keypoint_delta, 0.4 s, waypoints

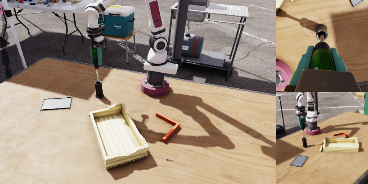R -203 474 972, -1 100 -1, -85 -1 53, 33. Camera 688, 1 56 83, 100 -2 0

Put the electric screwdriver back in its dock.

R501540501471499517527499483
